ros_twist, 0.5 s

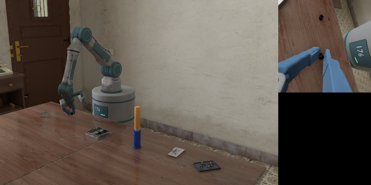R 375 -66 797, -48 -32 -82, -80 53 27, 15. Base. Camera 1737 1486 1505, -78 -56 -27, -59 81 1

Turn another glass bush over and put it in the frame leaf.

twist: {linear: {x: 0.001, y: 0.001, z: 0.014}, angular: {x: -0.50, y: 0.17, z: 0.44}}
gripper: {position: 0.000}
cmd_vel: {linear: {x: 0.000, y: 0.000}, angular: {z: 0.000}}
